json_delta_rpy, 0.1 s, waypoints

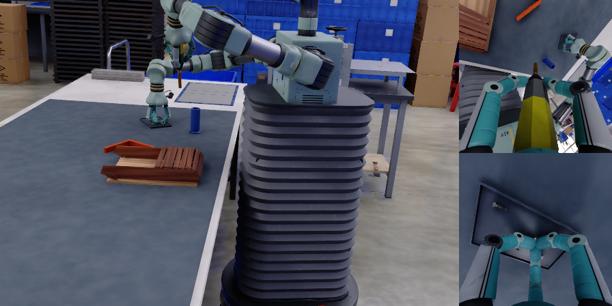R 543 -438 0, 0 0 -100, -33 94 0, 0, tips 0 -8 131, 7 4 131, -7 4 130. L 456 -30 351, -6 -49 -87, 77 -58 27, 27, tips 0 21 145, 19 -11 145, -18 -11 145. Base. Camera 476 1782 652, -11 -94 -33, -99 10 5

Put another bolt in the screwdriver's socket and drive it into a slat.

{"right": {"position": {"x": 0.1, "y": -0.3, "z": -2.6}, "rotation": {"roll": -0.2, "pitch": 0.0, "yaw": -0.4}, "thumb": {"thumb_x": 0.0, "thumb_y": 0.9, "thumb_z": -0.1}, "index": {"index_x": -2.0, "index_y": -1.2, "index_z": -1.0}, "middle": {"middle_x": 0.7, "middle_y": -0.4, "middle_z": -0.2}}, "left": {"position": {"x": 0.5, "y": -0.3, "z": 0.3}, "rotation": {"roll": -0.4, "pitch": 0.3, "yaw": 0.0}, "grip": 0.09, "thumb": {"thumb_x": 0.0, "thumb_y": -27.2, "thumb_z": -15.3}, "index": {"index_x": -32.1, "index_y": 21.8, "index_z": -25.0}, "middle": {"middle_x": 32.1, "middle_y": 20.8, "middle_z": -25.0}}, "base": {"forward": 0.1, "left": 0.1, "turn_left": 0.1}}
